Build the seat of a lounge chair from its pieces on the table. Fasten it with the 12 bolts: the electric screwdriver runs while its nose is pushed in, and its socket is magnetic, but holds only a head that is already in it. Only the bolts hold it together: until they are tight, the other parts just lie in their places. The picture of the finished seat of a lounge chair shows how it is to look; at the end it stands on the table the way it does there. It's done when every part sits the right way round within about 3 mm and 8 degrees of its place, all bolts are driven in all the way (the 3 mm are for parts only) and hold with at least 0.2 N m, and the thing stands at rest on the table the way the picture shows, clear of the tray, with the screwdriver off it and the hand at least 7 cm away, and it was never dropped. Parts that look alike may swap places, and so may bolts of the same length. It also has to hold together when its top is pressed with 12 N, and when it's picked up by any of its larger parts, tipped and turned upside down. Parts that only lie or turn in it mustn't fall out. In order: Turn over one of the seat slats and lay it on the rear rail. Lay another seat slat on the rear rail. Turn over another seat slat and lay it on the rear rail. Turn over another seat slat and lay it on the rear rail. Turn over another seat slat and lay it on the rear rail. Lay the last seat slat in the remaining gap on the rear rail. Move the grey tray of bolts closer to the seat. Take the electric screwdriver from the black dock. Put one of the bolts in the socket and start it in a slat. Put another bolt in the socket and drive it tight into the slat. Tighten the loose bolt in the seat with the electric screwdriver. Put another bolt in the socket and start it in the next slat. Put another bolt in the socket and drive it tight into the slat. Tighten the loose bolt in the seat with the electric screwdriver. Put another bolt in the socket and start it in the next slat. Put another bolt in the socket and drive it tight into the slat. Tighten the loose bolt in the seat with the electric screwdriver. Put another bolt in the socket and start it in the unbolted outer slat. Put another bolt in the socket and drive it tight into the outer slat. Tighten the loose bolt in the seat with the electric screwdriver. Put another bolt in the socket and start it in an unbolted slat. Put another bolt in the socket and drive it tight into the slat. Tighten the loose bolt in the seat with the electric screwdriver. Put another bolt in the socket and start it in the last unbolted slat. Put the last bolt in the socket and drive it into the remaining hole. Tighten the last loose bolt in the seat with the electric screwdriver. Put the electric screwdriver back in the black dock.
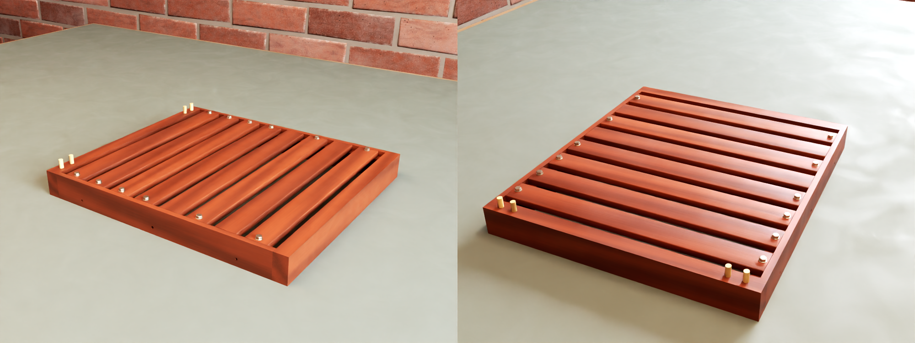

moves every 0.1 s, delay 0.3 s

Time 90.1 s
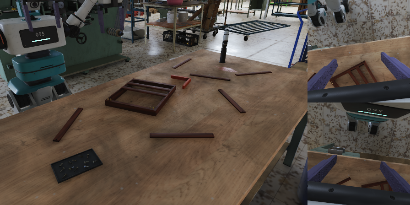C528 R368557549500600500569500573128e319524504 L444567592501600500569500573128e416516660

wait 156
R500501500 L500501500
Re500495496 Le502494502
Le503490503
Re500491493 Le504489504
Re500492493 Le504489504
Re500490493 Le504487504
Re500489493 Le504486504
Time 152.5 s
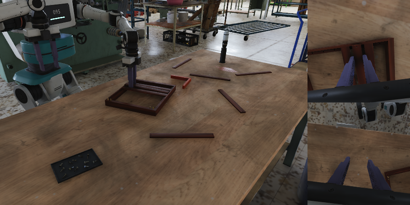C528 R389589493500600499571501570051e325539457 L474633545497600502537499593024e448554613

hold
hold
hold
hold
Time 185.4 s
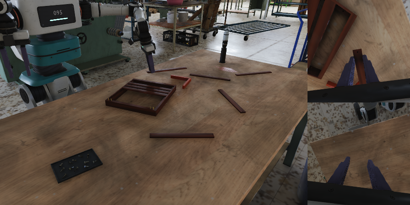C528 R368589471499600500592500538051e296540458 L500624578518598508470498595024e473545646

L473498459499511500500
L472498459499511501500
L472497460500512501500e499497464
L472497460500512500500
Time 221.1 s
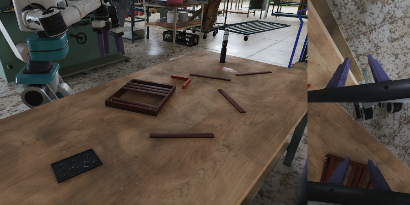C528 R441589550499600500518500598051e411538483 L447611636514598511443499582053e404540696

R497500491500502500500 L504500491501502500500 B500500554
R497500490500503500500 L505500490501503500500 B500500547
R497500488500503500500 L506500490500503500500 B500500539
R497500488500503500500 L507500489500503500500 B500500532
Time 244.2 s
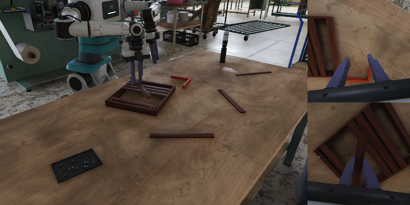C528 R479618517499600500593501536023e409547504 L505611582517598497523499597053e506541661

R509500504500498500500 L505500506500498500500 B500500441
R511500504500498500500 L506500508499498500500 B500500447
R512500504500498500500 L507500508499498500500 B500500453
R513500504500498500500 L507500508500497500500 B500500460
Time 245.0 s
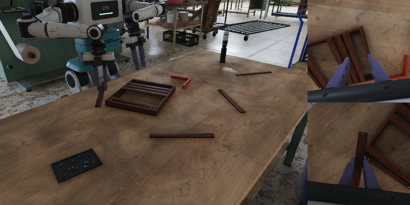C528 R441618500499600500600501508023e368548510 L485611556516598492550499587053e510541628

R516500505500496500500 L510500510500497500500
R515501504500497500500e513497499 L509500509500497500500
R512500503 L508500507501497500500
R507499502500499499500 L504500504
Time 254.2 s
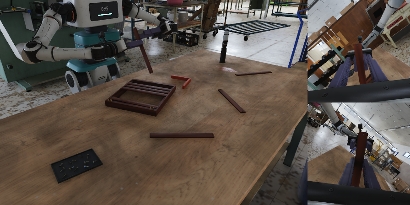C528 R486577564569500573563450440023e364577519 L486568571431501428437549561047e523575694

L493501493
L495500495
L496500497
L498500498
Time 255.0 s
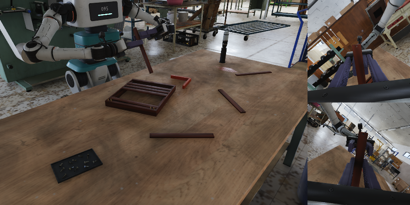C528 R485577564569500573563450440023e364577519 L481569566430500428437549561047e523577689

L500500500500500500460
hold
hold
L500500500500500500475
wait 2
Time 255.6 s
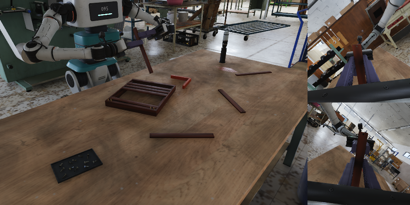C528 R486577564569500572563450440023e364577519 L481569566430501428437549561024e523577689

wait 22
R500500500500500500522
hold
hold
hold
hold
hold
hold
hold
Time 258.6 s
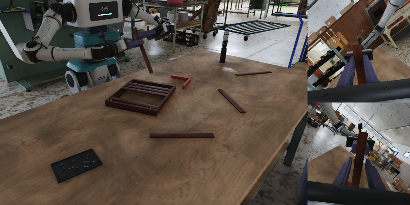C528 R486577564569500573563450440046e364577519 L481569566430501428437549561024e523577689

hold
R499500499
R498500497e498496499
R493500493
R488500488
R481501483499500500500 L500500500
R476502478497500501506 L501500501
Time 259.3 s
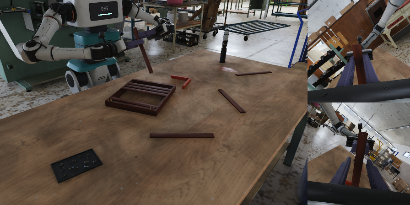C528 R485577563569500572563450440045e363576519 L481569566430501428437549561024e523577689

R472503476493499503500 L503500504
R470504476489499504500 L506501506501500499500
R469505480484499506500 L507505507502500496500
R468506483481498507500 L506509506503501492500
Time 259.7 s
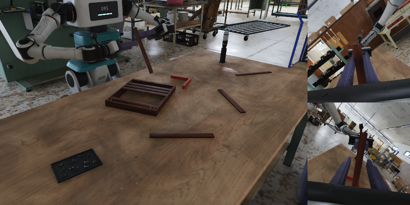C528 R476578554569503572563449442045e356573519 L481569567430501428437549561024e523577689

R468507484479497508500 L505515505505501488500
R468509484478496509500 L503520502507502485500
R469508484478495509500 L499525498509502481500
R468507483478495509500 L497528495510503479500
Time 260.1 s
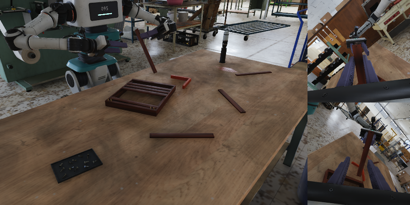C528 R462580545566527570569442457051e346563518 L484572569430509429442552563024e524574692

R467507483478494510500 L496528494510504478500
R467507483479494510500 L496528494510504478500
R467507482480493510500 L497528495511505478500e508477473
R467506482480492511500e496489501 L497527495511506478500
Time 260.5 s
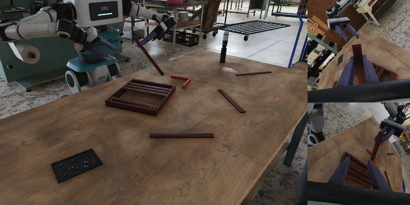C528 R450583539558554561578441479051e339554519 L484582569433534434458556571024e527567688

R466505483480492512500 L498527495511506479500
R465505483480491512500 L497527495512507480500
R465505483481491512500 L497527495512507480500
R466504482482491513500 L498525495512508480500
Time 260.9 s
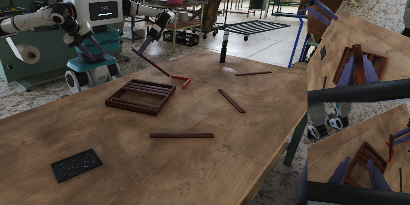C528 R433586530540581542588453508051e336549520 L482595566447567448485553584024e531558676

R467503482482491513500 L499525497513508480500
R469502483484491513500 L499524497513508481500
R473502485487492512500 L498524496513509482500
R479502489490493509500 L498524497513509483500
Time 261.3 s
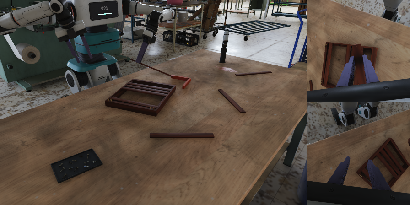C528 R418588522519596520592475530051e334546521 L481607564465588468509537593024e530551659

R486501493493496506500 L499524497512508486500
R491500496495498504500 L499522497510507489500
R496500498 L499519498507505492500
L499515499504503494500
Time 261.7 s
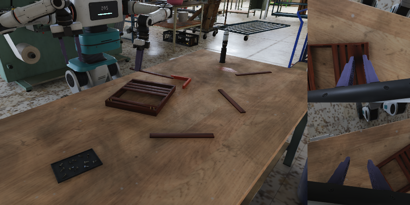C528 R408589516503600503590496543051e334545521 L480618562487599491528512595024e522546639

L500510499
L500506500
L500503500
hold
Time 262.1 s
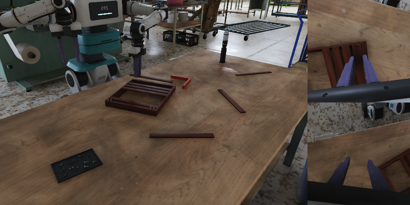C528 R406589516500600500590500544051e334545521 L480625562498600502535499594024e515547628

hold
hold
hold
hold
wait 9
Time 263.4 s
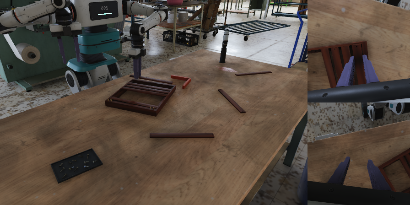C528 R406589516500600500590500544051e334545521 L480627562498600501535500594024e514548628

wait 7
L500503499
L500506498
L500509497500501500500
L500510497500502500500
L500509498
L500507499
L501505499
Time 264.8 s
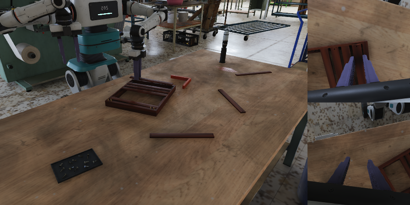C528 R406589516500600500590500544051e334545521 L480629561497600501535500593024e514549627

L501504499
L502502499
L503500499
hold
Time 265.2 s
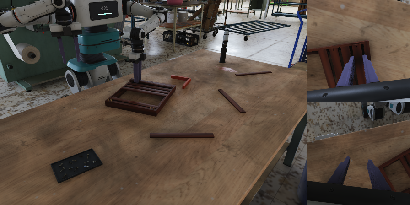C528 R406589516500600500590500544051e334545521 L480632560497600501537500593024e513551626

L502500499
L502500499
hold
hold
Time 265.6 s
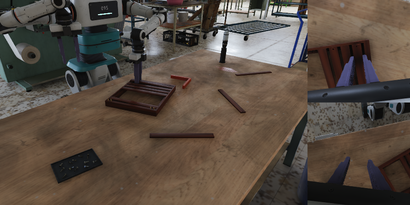C528 R406589516500600500590500544051e334545521 L481633560497600501537500593024e513551626

hold
hold
hold
L501500500
hold
hold
hold
L501500500500500500514
L501500500500500500505
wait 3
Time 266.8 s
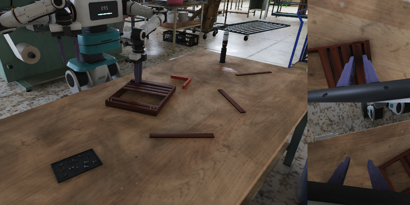C528 R406589516500600500590500544051e334545521 L481633560497600501537500593024e513551626

hold
hold
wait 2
L499498500
L499495500
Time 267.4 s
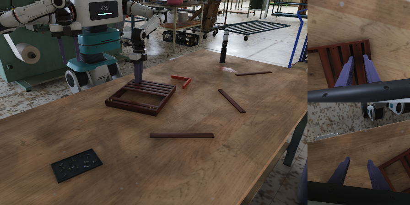C528 R406589516500600500590500544051e334545521 L481633560497600501537500593029e513551626

L497489501
L494483503500500500523
L487476505
L481471507
L478469509
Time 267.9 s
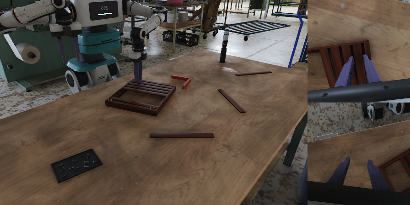C528 R406589516500600500590500544051e334545521 L481630560497600501537500593029e513550626

L479470508
L484478506
L490487504
L496494502
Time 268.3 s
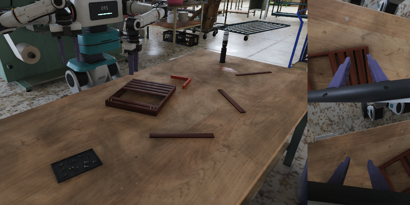C528 R406589516500600500590500544051e334545521 L473618563498600501537500593052e514544626

hold
L500500500
hold
hold
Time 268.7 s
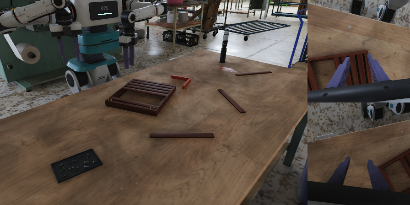C528 R406589516500600500590500544051e334545521 L468611565498600501537500593052e513540626

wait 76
R501500500500499501500 L501500501 B504500506
R507500500500498501500 L504500504500498500500 B514500518
R516501500500497500500 L510501507500496500500 B522501529
R519501500500496500500 L512502508500496500500 B522501529
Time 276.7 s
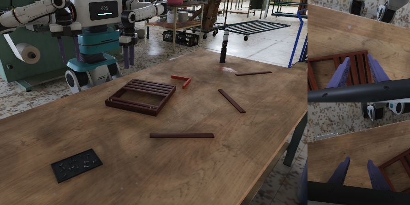C528 R406589516500600500590500544051e334545521 L469611565497600501537500593052e513540626

R508500501500498500500 L505500504 B512500516
R490499500500502500500 L493498496500502500500 B503500500
R476499498500505499500 L485498489501505500500 B499500487
R475500498500506499500 L485500486501506499500 B499500477
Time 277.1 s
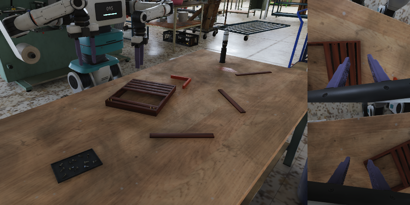C528 R428589511499600500583500555051e354546509 L484612567497600501525500597052e522540632

R478501499500505500500 L487501487500505500500 B499500468
R480500500500504500500 L488500490499504500500 B500500460
R482499501500504500500 L488499492499504500500 B500500452
R483500501500504500500 L489500492500504500500 B500500444
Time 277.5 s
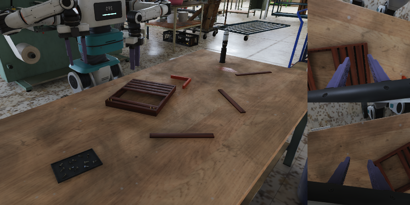C528 R413589510500600500589500545051e344545513 L475612560498600502536499593052e519540623

R484500502500504500500 L489500493500504500500 B500500437
R486500503500503500500 L490500495500504500500 B500500432
R488500503501503500500 L491500496 B500500428
R490500503e494501508 L492500497499502500500 B500500424
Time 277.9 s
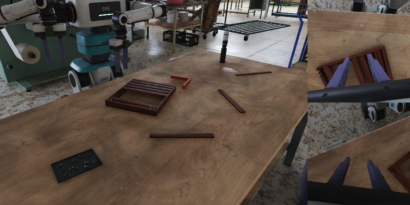C528 R386589513500600500597500525051e319542531 L457612547498600502555499583052e511540604

R492500503500502501500 L493500498499502500500e494498498 B500500421
R494500503500502501500e497501506 L495499498500502500500 B500500420
R496499503 L497499499 B500500420
L499500500 B500500420
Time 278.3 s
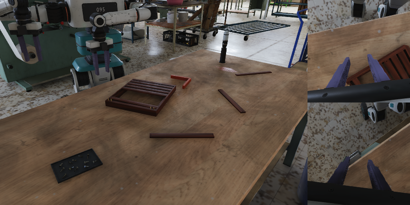C528 R354589523500600500600500499051e295541559 L432612538498600503575499566052e498541581

B500500422
R501500498 L502500500 B500500426
R504500496500499500500 L504500500499499500500 B500500431
R506500495500498500500 L506500499499498500500 B500500436
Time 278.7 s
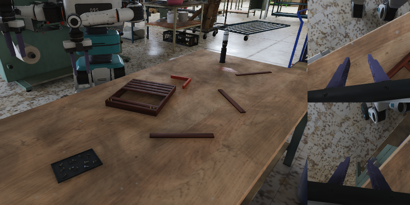C528 R327589542500600500596500473051e279541591 L406612536499600503590499544052e480539561

R506500493500498500500 L507500498500498500500 B500500441
R506500492500498500500 L508500498500498500500 B500500448
R508500490500497500500 L510500498500497500500 B500500457
R509500488500497500500e500501482 L512500497500496501500 B500500466
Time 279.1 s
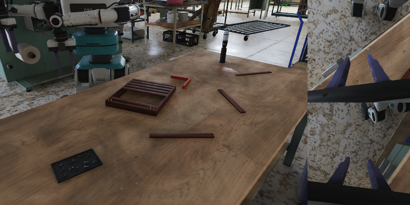C528 R311589559500600500590500455051e273542618 L388612538500600502596499527052e464539548

R509500486500496500500 L513500496501496501500e514503497 B500500474
R510500486500496500500 L513500496501496500500 B500500483
R510501485500496501500 L514501496500496500500
R510501485500496500500 L514501496500496500500
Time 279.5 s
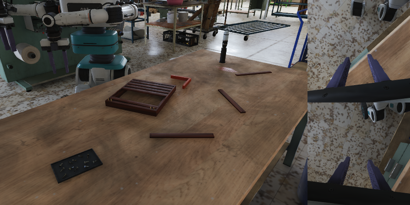C528 R305589567501600500586500448051e271543630 L380611540500600502598500519052e455539541

R509499488500497500500 L511499496500497500500
R505499493500498500500 L506499498
hold
L501500500
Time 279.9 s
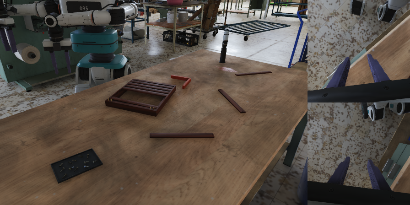C528 R308589562500600501588500452051e271544626 L384612539499600503597500523052e459540538

R500500500
L501500500500499500500
hold
hold
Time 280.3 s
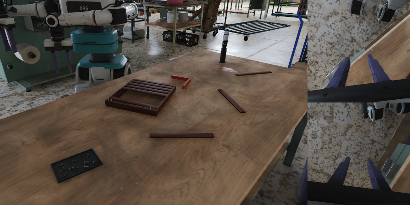C528 R309589561500600501588500453051e272545623 L385611539500600503597500524052e461539538

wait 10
L502500500500499500500
L506500500500495500500
L513501500500489500500
L522502500499482499500
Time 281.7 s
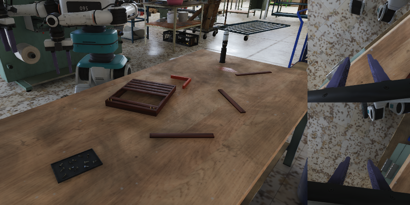C528 R309589561500600500588500453051e272545623 L385611539500600503597500525052e461539538

L531503500499475499500
L540503500499467499500
L546504500499462499500
L548504501499460499500
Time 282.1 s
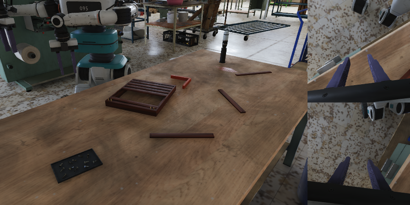C528 R309589561500600500588500453051e272545623 L393612539500600502590499544052e466539538

L549504501499459499500
L549505501499459500500
L548505500499459500500
L548505497499459500500
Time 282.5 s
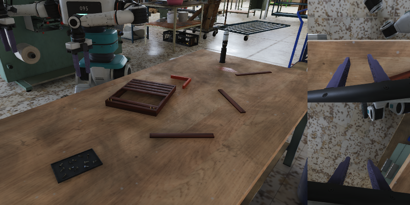C528 R309589561501600500588500453051e272545623 L413614539500600500551500586052e485539540

L548504494499459500500e542499523
Re500500499 L548503492499460500500
L547503489499460500500e537500528
L546504488499461501500
